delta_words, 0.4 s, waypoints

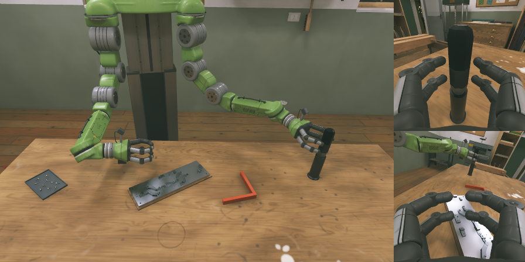R -159 585 755, 98 12 18, 21 -24 -95, 18, tips 18 -17 131, 18 17 131, -18 17 131, -18 -17 131. L 494 552 762, 54 11 -84, -84 0 -54, 45, tips 18 31 147, 18 -31 147, -18 -30 146, -18 31 147. Base. Camera 717, 1 55 84, 100 -1 0

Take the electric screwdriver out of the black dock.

R right 0 close 1t500500500i500500500m500500500r500500500 L right 1 down 1 near 2 cw 1 close 3t500497500i500503500m500502500r500497500
